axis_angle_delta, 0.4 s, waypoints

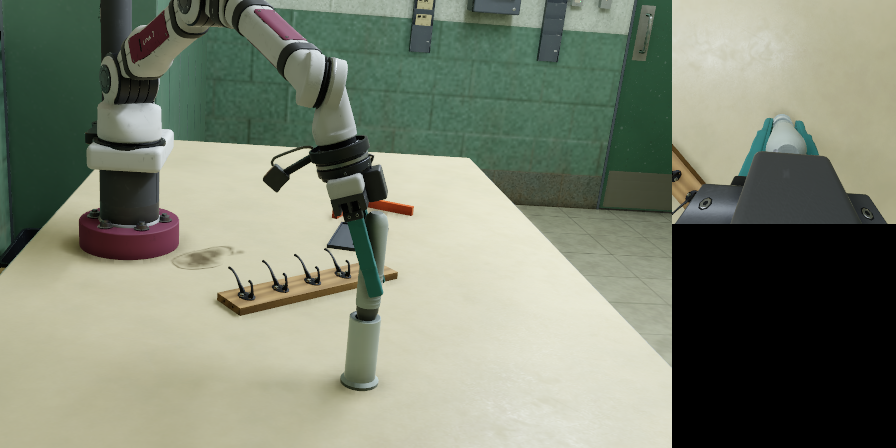R 371 -464 898, 33 -6 -94, -17 -99 0, 30. Camera 238 -1351 1252, 9 95 -31, 99 -7 8

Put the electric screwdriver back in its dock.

position: 0.0 0.0 -0.3; gripper: 0.0
